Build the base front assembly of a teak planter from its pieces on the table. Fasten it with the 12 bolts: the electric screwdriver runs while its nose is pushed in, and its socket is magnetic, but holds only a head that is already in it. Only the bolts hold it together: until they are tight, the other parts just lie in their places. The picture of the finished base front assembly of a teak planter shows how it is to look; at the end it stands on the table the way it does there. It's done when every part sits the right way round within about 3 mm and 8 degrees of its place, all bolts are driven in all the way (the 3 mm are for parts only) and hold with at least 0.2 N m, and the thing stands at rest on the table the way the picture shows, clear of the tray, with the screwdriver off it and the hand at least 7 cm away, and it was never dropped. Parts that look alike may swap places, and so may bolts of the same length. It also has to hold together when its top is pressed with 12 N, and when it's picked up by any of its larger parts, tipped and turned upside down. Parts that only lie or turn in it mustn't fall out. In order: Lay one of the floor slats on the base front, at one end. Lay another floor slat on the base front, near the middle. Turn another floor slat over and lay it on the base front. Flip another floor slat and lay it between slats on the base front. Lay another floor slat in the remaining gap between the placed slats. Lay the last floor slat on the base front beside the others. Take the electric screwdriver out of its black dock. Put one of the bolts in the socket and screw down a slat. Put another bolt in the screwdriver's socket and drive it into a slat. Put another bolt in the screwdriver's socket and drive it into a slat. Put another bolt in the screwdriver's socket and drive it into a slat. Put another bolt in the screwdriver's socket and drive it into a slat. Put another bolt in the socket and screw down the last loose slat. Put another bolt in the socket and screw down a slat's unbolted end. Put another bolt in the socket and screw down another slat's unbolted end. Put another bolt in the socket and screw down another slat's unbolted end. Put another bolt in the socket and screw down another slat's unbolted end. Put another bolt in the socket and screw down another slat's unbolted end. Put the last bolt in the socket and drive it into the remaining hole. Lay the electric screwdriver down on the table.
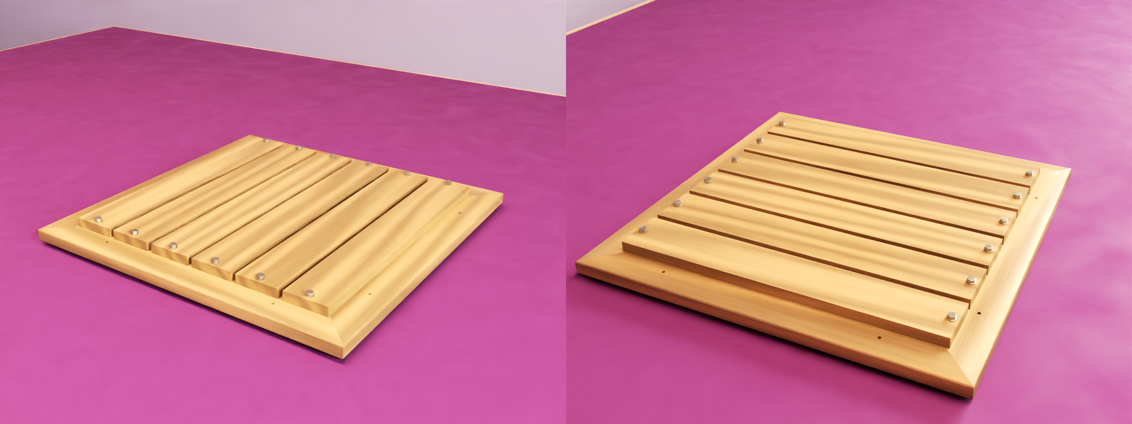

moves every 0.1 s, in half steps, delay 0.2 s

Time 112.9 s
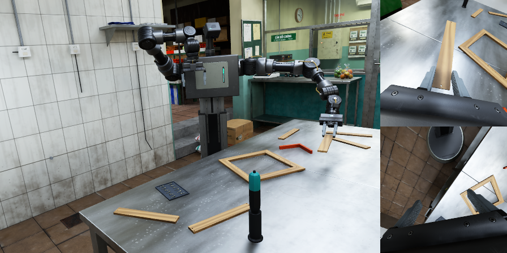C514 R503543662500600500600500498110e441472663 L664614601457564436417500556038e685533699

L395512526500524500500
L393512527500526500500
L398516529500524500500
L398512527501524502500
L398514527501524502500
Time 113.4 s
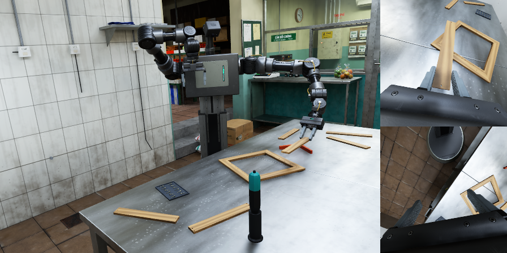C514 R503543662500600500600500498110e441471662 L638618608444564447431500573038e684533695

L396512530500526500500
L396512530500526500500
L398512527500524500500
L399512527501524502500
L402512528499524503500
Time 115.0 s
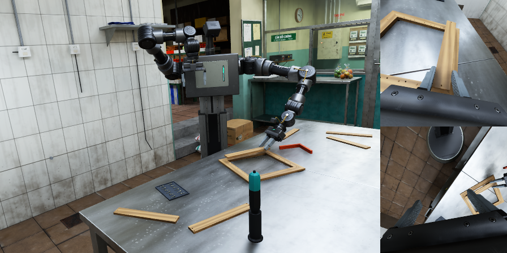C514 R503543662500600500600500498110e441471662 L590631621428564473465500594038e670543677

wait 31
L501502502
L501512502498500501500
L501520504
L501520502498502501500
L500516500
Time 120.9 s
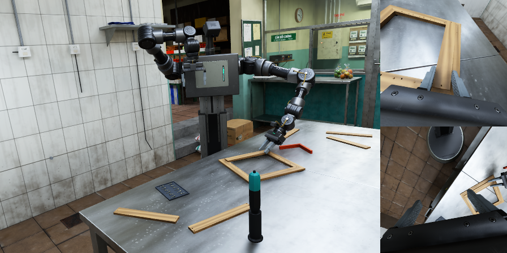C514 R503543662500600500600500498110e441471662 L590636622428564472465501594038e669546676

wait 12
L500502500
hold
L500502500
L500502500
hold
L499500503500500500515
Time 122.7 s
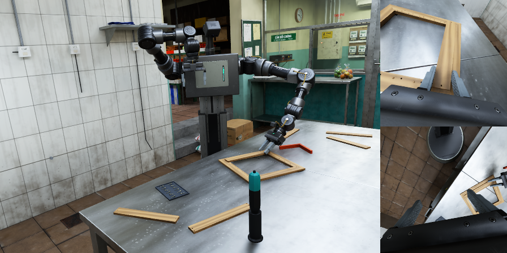C514 R503543662500600500600500498110e441471662 L590637622428564472465501594038e669547676

L499500503500500500507
hold
L500500500
hold
hold
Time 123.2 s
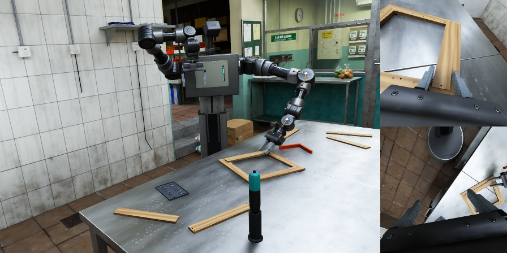C514 R503543662500600500600500498110e441471662 L590637622428564473465501594045e669547676

hold
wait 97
L500490500
L500472500
L505456503502498499500
L514450506504496499500
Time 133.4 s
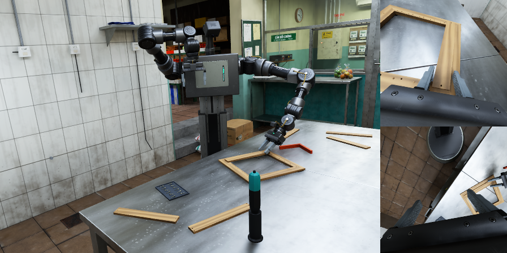C514 R503543662500600500600500498110e441471662 L590634622428564472465501594045e670545677

L537456512511490496504
L565474520519484494500
L587492525527478492500
L602500531533474492500e533466544
L607502534532470490500
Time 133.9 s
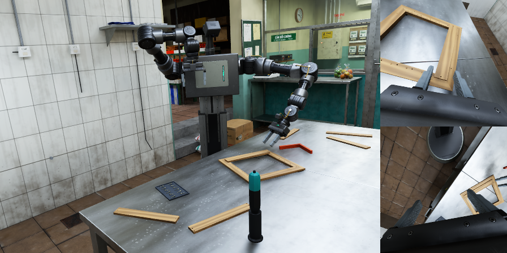C514 R503543662500600500600500498110e441471662 L602626625434570473454491588049e677537685

L609504533532468490500
L609506533532470488500
L611504535532468488500
L609506535530466489505
L609506535527466487500
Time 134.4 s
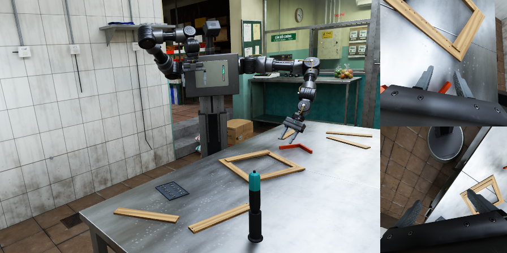C514 R503543662500600500600500498110e441471662 L630627634447582478431473567049e685531697

L612506537527466485503
L611504535525466486500
L609504535523464487500
L612502537522462485500
L609502535522462485500
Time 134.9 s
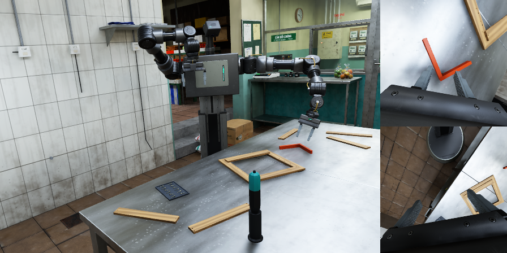C514 R503543662500600500600500498110e441471662 L659628644462591484411470535052e688528706

L611502535520462483500
L613502534520462483503
L613502534517462482500
L613504534516460483505
L612504537515460481500
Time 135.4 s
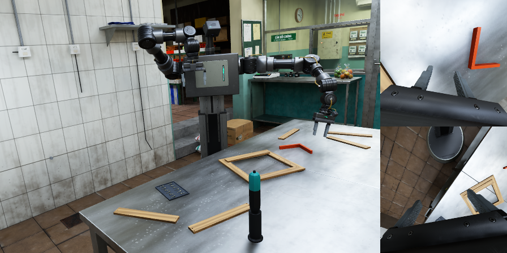C514 R503543662500600500600500498110e441471662 L687628653480597491402479498055e690527711

L611502535513460481500
L606502532511462482500
L590502529509468482500
L569500521508476485500
L543500512505486490500
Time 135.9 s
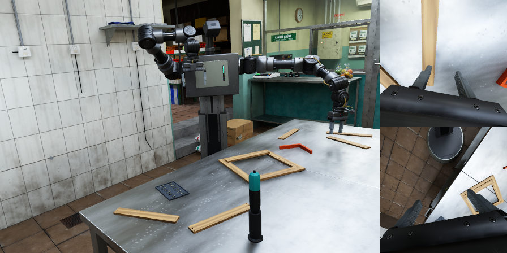C514 R503543662500600500600500498110e441471662 L714629662496600497407495464057e689529710

L518500505503494495500
hold
L498500501500500500500
hold
L500500500
hold
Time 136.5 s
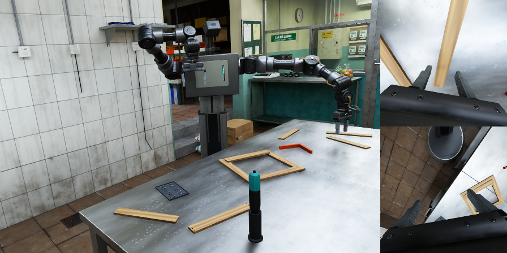C514 R503543662500600500600500498110e441471662 L720629664500600500409500458057e689529708

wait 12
L500500500500500500503
L504506492
L509516481500500500494
L515530466e478518442
L518540457500500500490
L519538461
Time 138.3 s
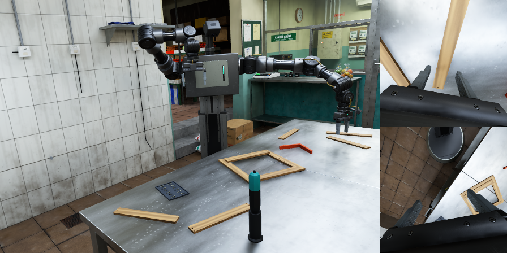C514 R503543662500600500600500498110e441471662 L720631662500600500409500458060e688530705

L513534475
L507526489
L501520497
L500512500
hold
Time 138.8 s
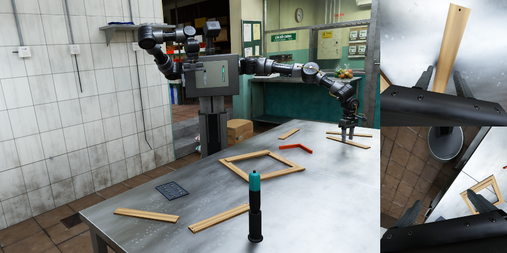C514 R503543662500600500600500498110e441471663 L724640654500600500409500458050e680540690

hold
hold
hold
hold
hold
hold
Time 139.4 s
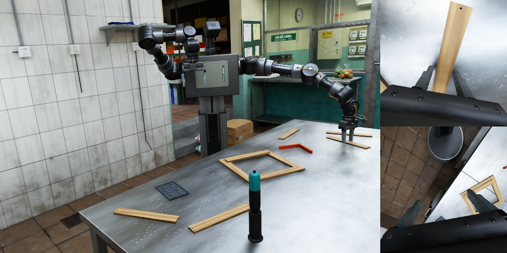C514 R503543662500600500600500498110e441472663 L724641654500600500409500458050e680541690

hold
hold
hold
hold
L500502500
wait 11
L500500500500500500494
hold
hold
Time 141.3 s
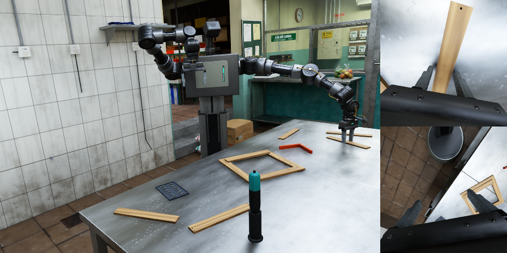C514 R503543662500600500600500498110e441472663 L724642654500600500409500458050e680541690

L500498500500500500494
hold
L500500500500500500494
hold
hold
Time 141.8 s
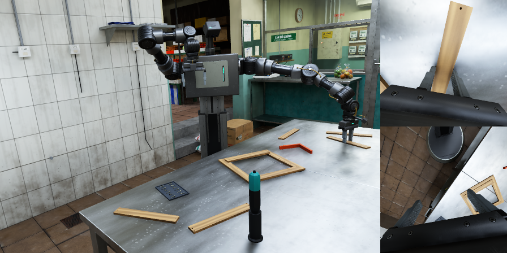C514 R503543662500600500600500498110e441472663 L724642654500600500409500458039e679541689

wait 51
L498496501
L498484501
L498466501
L496448499500502500500
L488438495500504500500
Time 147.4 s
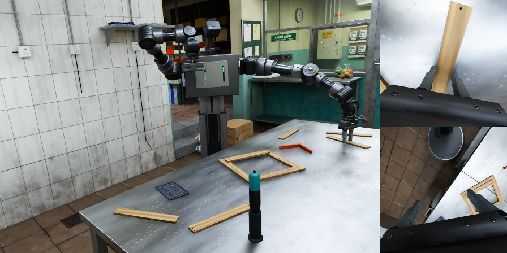C514 R503543662500600500600500498110e441472663 L724640654500600500409500458038e681538691

L466446485500510500500
L440462477500518500500
L419482468500526500500
L407494462501530502500
L399496458501532502500
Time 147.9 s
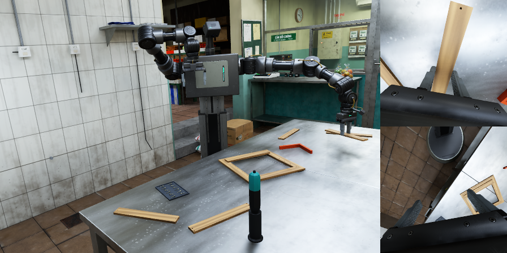C514 R503543662500600500600500498110e441472663 L716628651501600499406500467038e685528697

L397496457500532500500
L397496458500532500500
L398496460501532502500
L398496460501532502500
L400498460500532500500
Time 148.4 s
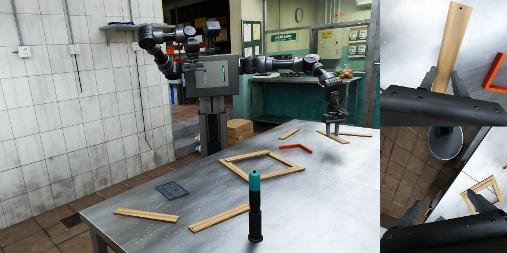C514 R503543662500600500600500498110e441471663 L690627640500600500400500495038e682526692

L399498458500532500500
L399498458500532500500
L397498458500532500500
L397498458501532502500
L400496460501532502500
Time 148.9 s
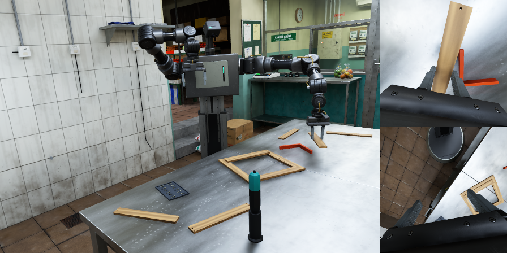C514 R503543662500600500600500498110e441471663 L664627629500600500403501523038e675526679

L400496460500532500500
L400496460498532501500
L397496458498532501500
L400496460500532500500
L400496460500532500500
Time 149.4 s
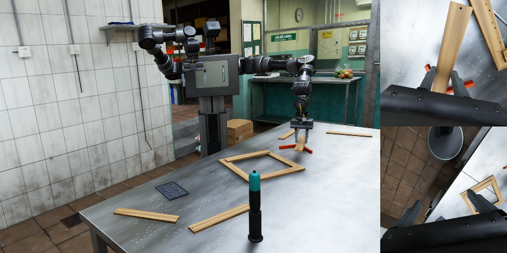C514 R503543662500600500600500498110e441471663 L638626618500600499413500550038e661526664

L399496458500532500500
L399496458500532500500
L397498458500532500500
L397498458498532501500e409496455
Re499500498 L397496458498532501500
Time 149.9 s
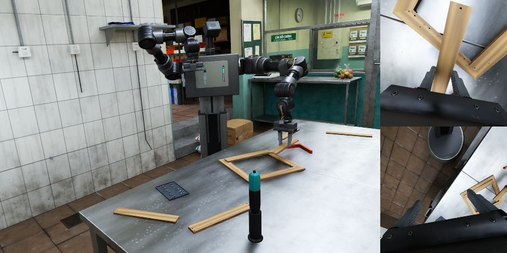C514 R503543662500600500600500498110e441471663 L612625608500600500431500573038e641527650

L397494458498532501500
L402500461500530500500
L404496459500530500500
L424510469500524500500
L442520476498518501500
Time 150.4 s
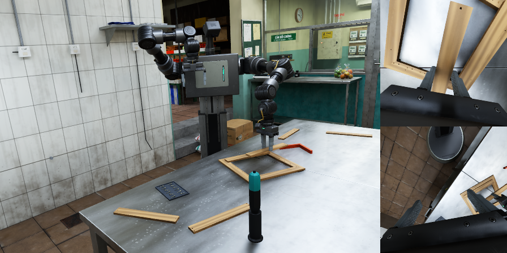C514 R503543662500600500600500498110e441471662 L589625598499600500452500588038e621527643

L469530487498510501500
L491534497
L500524500
hold
hold
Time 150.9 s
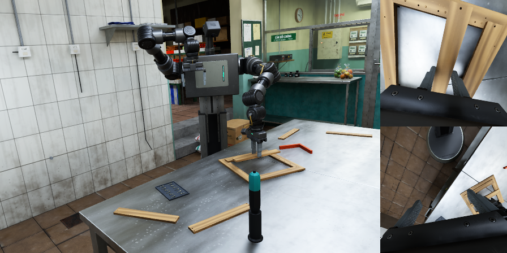C514 R503543662500600500600500498110e441471662 L576631593499600499464500593038e604533640

hold
hold
hold
hold
hold
hold
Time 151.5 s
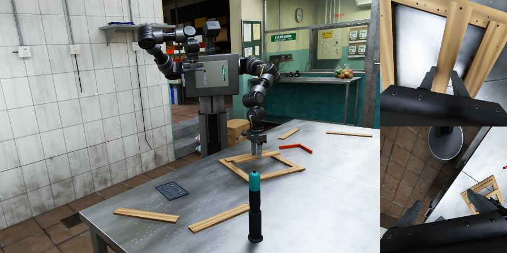C514 R503543662500600500600500498110e441471662 L576631593499600499464500593038e604533640

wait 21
L500502500
L500510500499502498500
L499518503
L499520503
L500516500
L500514500
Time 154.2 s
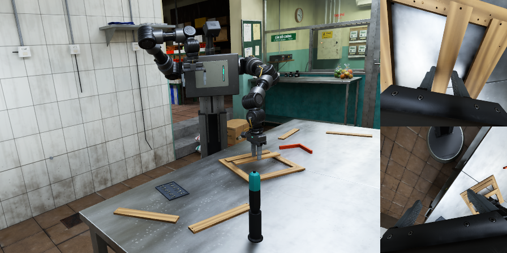C514 R503543662500600500600500498110e441471662 L576634593500600499465501594038e603535641

L500512500
hold
L500502500
hold
hold
